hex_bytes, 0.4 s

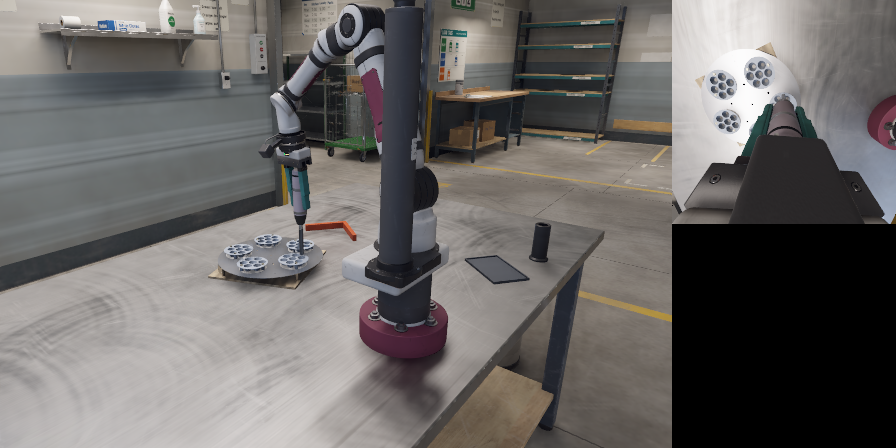R -89 330 1111, 9 99 9, 70 0 -71, 32. Camera 510, 0 33 94, 100 1 0

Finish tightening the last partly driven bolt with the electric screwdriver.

7F87FF83B800800800FFF
